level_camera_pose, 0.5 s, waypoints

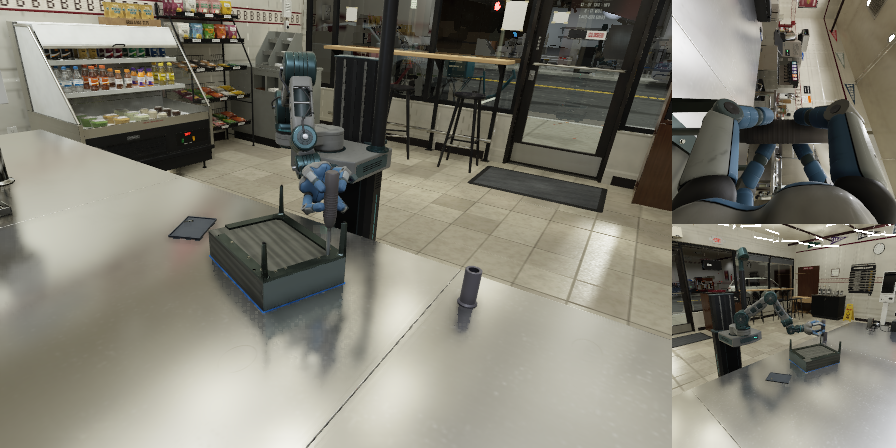R 6 363 952, 25 -2 -97, -68 -72 -16, 43, tips 0 -32 155, 31 0 156, 0 30 156, -30 0 155. Base. Camera 1358, 2 41 91, 100 -5 0
R501591488525498403432428484043t500500500i500500500m500500500r500500500 B500500500

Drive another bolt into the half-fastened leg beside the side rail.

R501592488526499403432428483028t501516494i466504481m509466480r527504486
